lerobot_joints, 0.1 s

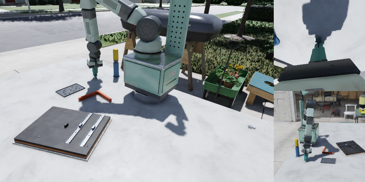R joints 68 55 -11 124 -1 -10 39, 53 -438 26, -10 -23 -97, 93 -37 -1, 2. Camera 778 489 527, -70 -53 -48, -61 79 3
{"j1.pos": 68.3, "j2.pos": 54.8, "j3.pos": -11.3, "j4.pos": 124.0, "j5.pos": -0.7, "j6.pos": -9.8, "j7.pos": 38.7, "grip.pos": 2}

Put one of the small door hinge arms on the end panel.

{"j1.pos": 66.8, "j2.pos": 51.4, "j3.pos": -12.0, "j4.pos": 126.1, "j5.pos": 0.2, "j6.pos": -8.2, "j7.pos": 39.1, "grip.pos": 0}
